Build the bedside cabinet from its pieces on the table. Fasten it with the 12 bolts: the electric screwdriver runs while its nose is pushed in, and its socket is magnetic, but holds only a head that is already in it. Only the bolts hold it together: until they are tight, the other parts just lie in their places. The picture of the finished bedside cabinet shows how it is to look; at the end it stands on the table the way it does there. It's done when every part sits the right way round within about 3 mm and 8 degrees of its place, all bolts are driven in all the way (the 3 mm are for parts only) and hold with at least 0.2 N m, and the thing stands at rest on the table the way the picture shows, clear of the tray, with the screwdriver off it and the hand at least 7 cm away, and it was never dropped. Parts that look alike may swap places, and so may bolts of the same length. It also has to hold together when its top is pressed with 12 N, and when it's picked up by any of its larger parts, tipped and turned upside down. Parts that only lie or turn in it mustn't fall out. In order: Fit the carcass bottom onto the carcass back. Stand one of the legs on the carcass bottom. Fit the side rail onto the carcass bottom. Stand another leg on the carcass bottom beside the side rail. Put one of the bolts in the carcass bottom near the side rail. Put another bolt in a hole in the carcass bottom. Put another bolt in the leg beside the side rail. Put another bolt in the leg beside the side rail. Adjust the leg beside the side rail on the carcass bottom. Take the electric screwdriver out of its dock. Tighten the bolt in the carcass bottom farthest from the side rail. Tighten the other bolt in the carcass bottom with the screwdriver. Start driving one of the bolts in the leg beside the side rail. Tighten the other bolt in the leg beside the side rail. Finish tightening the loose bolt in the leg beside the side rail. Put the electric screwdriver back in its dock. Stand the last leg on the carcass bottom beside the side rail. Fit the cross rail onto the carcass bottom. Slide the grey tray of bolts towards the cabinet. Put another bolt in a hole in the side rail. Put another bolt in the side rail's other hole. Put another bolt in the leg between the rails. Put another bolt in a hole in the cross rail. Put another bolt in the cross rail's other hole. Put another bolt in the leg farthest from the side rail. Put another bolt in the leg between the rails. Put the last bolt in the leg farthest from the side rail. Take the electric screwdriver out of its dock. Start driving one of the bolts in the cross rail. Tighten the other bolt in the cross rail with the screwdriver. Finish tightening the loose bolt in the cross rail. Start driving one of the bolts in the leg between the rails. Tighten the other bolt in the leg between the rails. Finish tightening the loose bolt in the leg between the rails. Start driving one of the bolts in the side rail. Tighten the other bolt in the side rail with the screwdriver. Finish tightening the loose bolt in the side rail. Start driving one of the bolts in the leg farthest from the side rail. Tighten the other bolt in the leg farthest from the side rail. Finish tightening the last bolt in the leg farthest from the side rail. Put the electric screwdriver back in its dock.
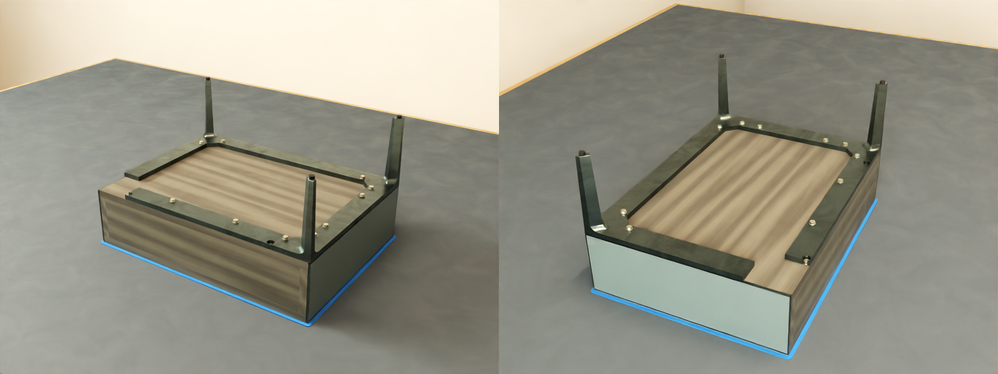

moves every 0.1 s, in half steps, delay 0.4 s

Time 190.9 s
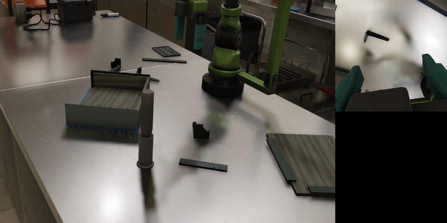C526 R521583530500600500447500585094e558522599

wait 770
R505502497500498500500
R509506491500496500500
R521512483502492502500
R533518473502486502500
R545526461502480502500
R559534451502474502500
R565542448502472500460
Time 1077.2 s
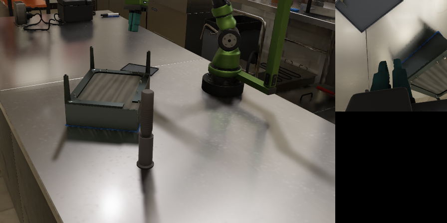C526 R471607645490594467575485436010e535527617

R500584551480488525500e433574564
R499586546480488523500e435584563
R496576538483490519500e446584556
R494562527485492516500e460576544
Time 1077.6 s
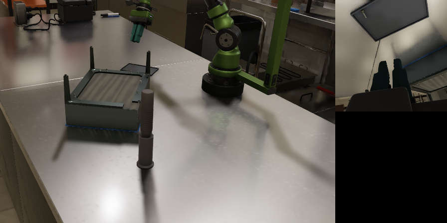C526 R472623659477585452584492446010e526534630

R495542517490494513500
R496524512495498507500e487534518
R497510506497500504500
hold
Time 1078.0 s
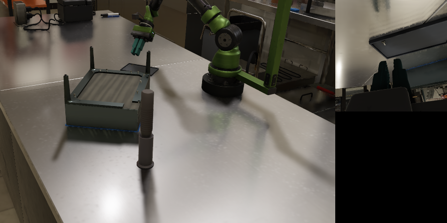C526 R471640668470572438589498454010e513551644

hold
hold
hold
hold
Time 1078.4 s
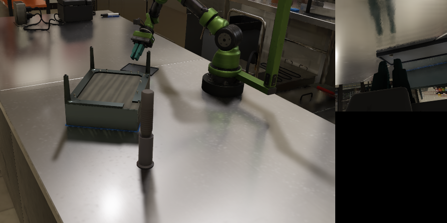C526 R470645670468568434590500456010e509560649

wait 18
R500500498
R499502494
R496504489e486506484
R491508480e476510472
R488510474500502500500e475510468
R488510474
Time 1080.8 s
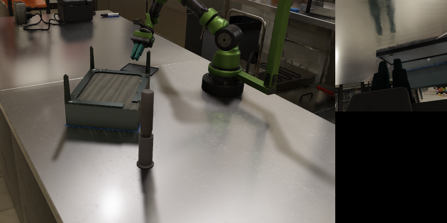C526 R470645670468568434590500456010e509559648

R491508480e485506477
R496508489
R499510494
R500508498
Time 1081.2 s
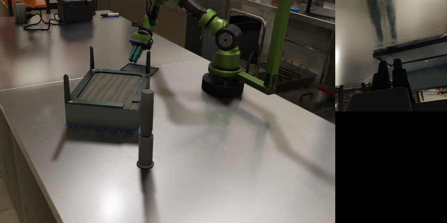C526 R468646665467568435589500455010e505561644

R500506500
hold
R498502500
R498500500500500500490
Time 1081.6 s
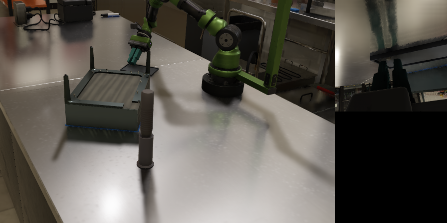C526 R468648663467568435589500455010e503562641

hold
hold
hold
hold
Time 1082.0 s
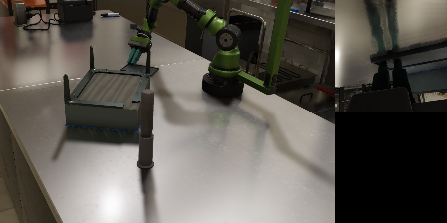C526 R467649663467568435589500455010e503563641

hold
hold
hold
hold
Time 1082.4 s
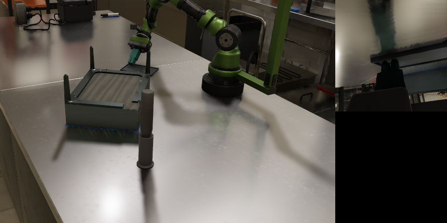C526 R467649663467568435589500455002e503563641

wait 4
R500500498
R499500496
R497500493
R497500493
R497500495
hold
hold
hold
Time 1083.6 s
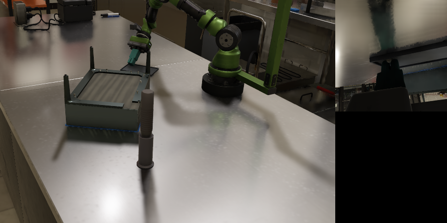C526 R467649662467568435589500455002e503563640

hold
hold
hold
R500500500500500500514
R500500500500500500509
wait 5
R502500502
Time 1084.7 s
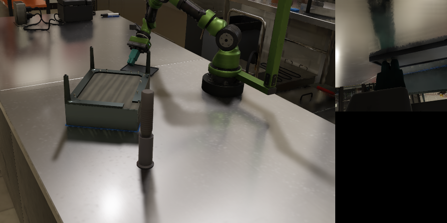C526 R467649662467568435589500455002e502562640

R503500505
R505500509
R504500511
R504500511
R503500509
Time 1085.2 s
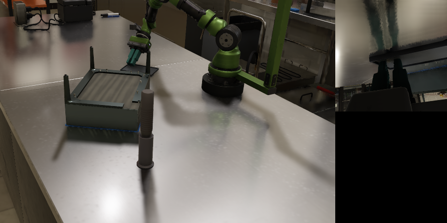C526 R467649662467568435589500455011e502562640

R503500505
hold
hold
R500500500500500500489
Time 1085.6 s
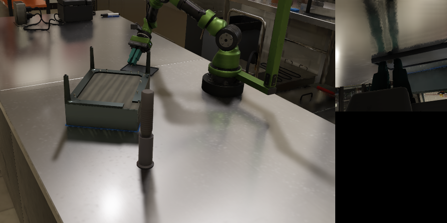C526 R468649664467568435589500455011e503563642

hold
hold
hold
hold
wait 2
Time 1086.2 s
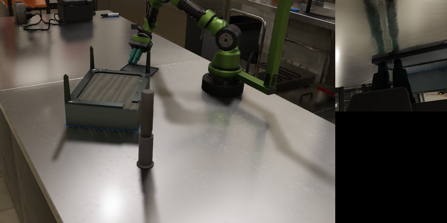C526 R468649664467568435589500455011e503563642

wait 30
R500498502
R500492502
R498482498502498500500
R495474491502496502500
R489466480503490505500
R484458471505484507500
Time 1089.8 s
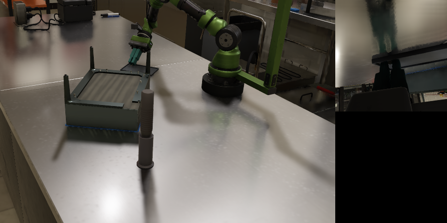C526 R468649665467568435589500455006e503563642

R478456460509476509500
R473458451510472514500
R475460443510468514500
R477462442510468514500
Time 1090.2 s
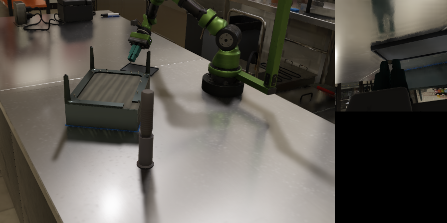C526 R467643663468568434591502458006e504559640

R479466442510468516500
R481470444510468516500
R481472444510468516500
R483472445510468516500
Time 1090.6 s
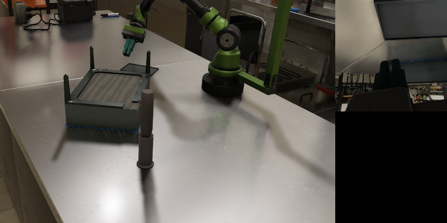C526 R462634652475571434597513477006e507552632

R485474445510468516500
R487476445509470518500e512482465
R488480447509470518500
R488482447509468518500
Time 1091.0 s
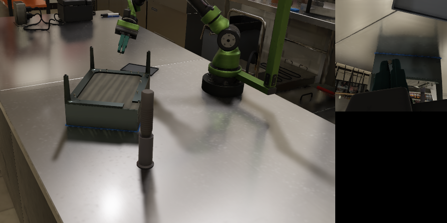C526 R458627640483573434597525502006e509546625

R486484447507468517500
R486486449507470517500
R486488447507470517500
R488488447509468518500
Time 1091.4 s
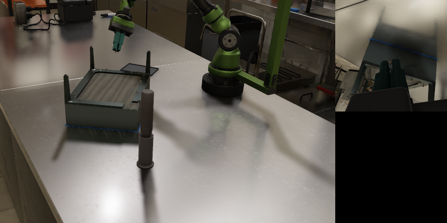C526 R455622628488576436589536526006e512542618

R490492448507468517500
R490492448507470517500
R490492446507470517500
R490494446507470519500
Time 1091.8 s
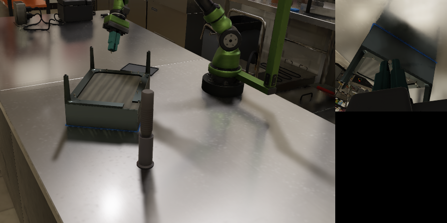C526 R452619617493578438575545548006e514540613

R490496448507470519500
R488498449507470519500
R488500449505468519500
R488500447505468517500
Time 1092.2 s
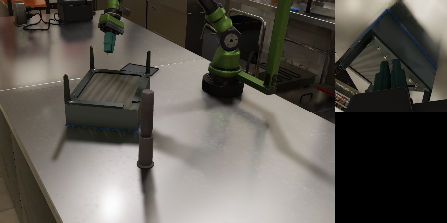C526 R450618605496581442555550567006e516538609

R490502448505470517500
R492504448505470519500
R492506448505470521500
R492506446507470519500
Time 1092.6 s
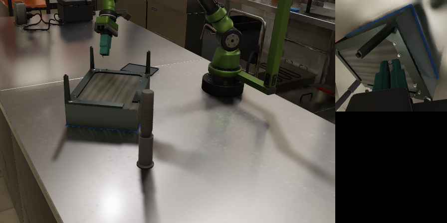C526 R448617594497584445531553579006e517537605

R492504446505470519500
R490506446505470519500
R490506448505470521500
R494506448505470521500
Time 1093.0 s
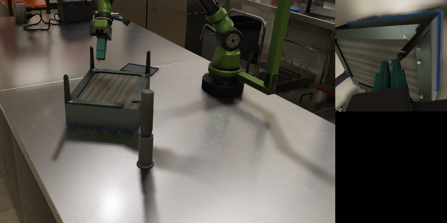C526 R446618583498585448504552585006e518538602

R494508450505472519500
R492510448505472519500
R492510448503470521500
R492508446503470521500
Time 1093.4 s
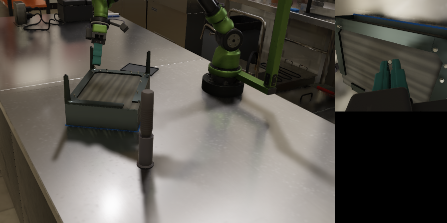C526 R444619571497587451477547585006e518538598

R492510446505470521500
R495512444505470521500
R493512444503472521500
R493510444503472521500e496512475
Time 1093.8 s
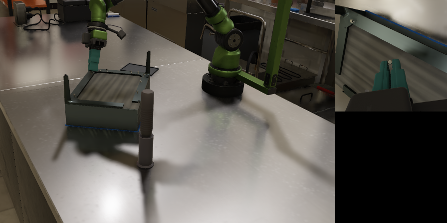C526 R443621560494588453452539579006e517540595

R492510446504470523500
R492510446504472523500
R495510444502472523500
R495510444502472523500
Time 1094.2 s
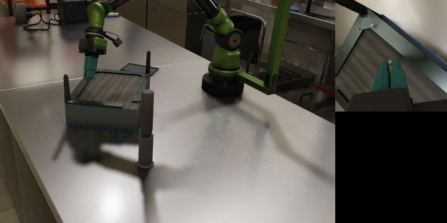C526 R442623548491588454431528567006e516542591

R496508449503474521500
R497508457503478517500
R499506469502484512500
R499502480501490508500
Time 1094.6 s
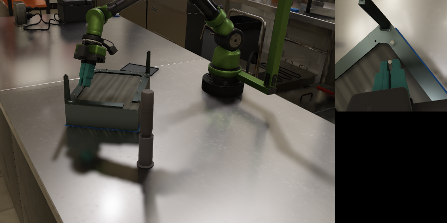C526 R440626536486588454415513550006e515544586

R500500490499496504500
R501500496
hold
hold
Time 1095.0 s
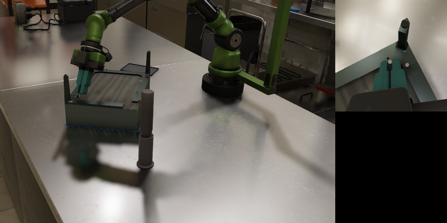C526 R440627527483587453406501535006e515547583

hold
hold
hold
hold
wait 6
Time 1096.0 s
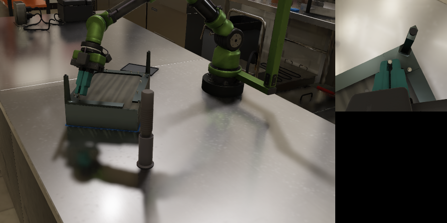C526 R440627526482586452406499534006e515547583

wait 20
R500502500
hold
R502506500
R502508500
R502508498
hold
R500504498
R500504500
R500504500
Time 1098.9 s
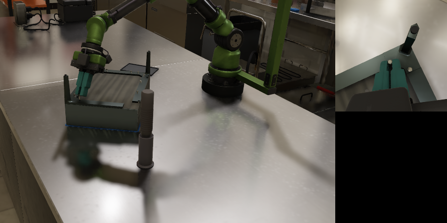C526 R440628526482586452406499534006e514547583

hold
R500502500
hold
hold
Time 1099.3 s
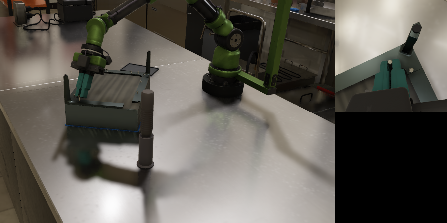C526 R440629525482586452406499534006e514547583

hold
hold
hold
R500500500500500500514
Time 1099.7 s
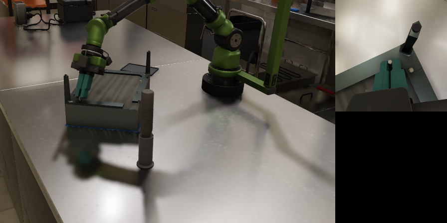C526 R440630525482586452406499534006e514548583

R500500500500500500506
hold
hold
hold
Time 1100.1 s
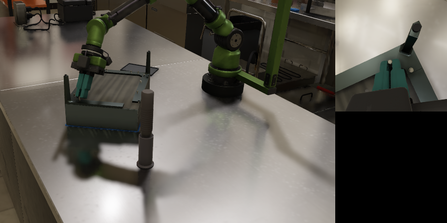C526 R440630525482586452406499534006e514548583

hold
hold
hold
hold
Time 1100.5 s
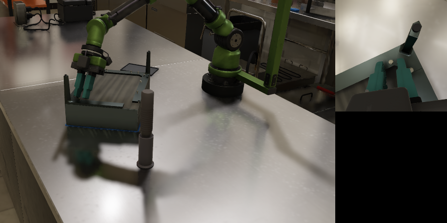C526 R440630525482586452406499534017e514548583

hold
hold
hold
hold
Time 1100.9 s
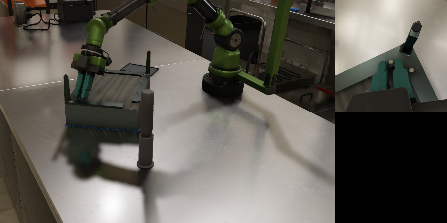C526 R440630525482586452406499534012e514548583

hold
hold
hold
hold
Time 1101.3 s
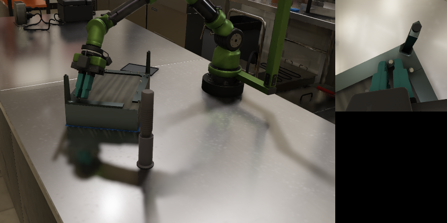C526 R440630525482586452406499534012e514548583

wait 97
R500496500
R502490500
R507480497502498500500
R514472490502496498500
R523462481502494498500
R535456473503492496500
R551454462503490494500
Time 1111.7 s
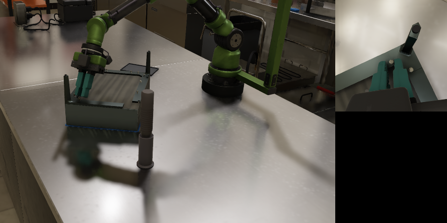C526 R440628525482586452406499534012e514547583

R562452455503488492536
R569454450503486492500
R567454446499486494500
R566456444497486495500
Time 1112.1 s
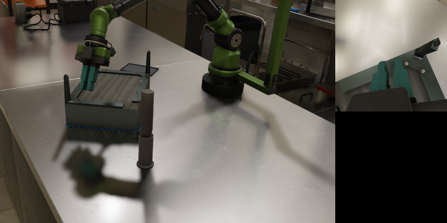C526 R446620521487587453404501529012e518544582

R566458444495488495500
R564460441494488497500
R562464439496488499500
R563468437498488502500
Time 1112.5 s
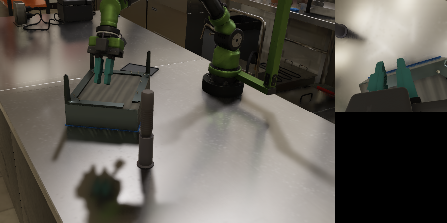C526 R461610510495588453402505519026e525540580

R565472436500488502500
R563476437503488505500e527504468
R559478437505488507500
R550482443507490507500
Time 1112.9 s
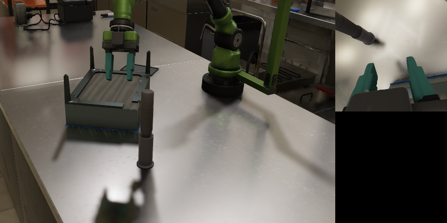C526 R475602497501587450401507510048e530538578

R542486454507490505500
R532492467506492503500
R520494479504496503500
R510498489
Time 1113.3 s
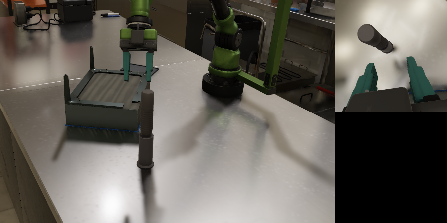C526 R488596484502588453400503502048e536538572

hold
hold
hold
hold
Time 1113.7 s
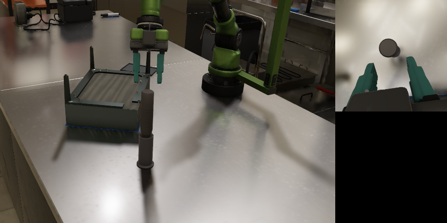C526 R494595478501590456400500497048e538541566

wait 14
R500502498
R501508494
R502516490
R500522488
R500530486
R501536482
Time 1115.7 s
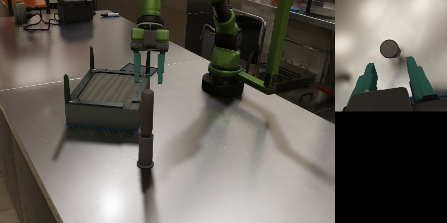C526 R494595477501590456400500497048e538541566

R499542480
R499544480
R501542480
R501538480
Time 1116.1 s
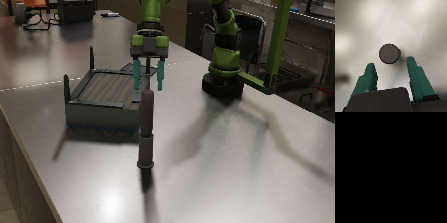C526 R494599475501590456400500497048e537543564

R501534484
R500528488
R500522490
R499516492
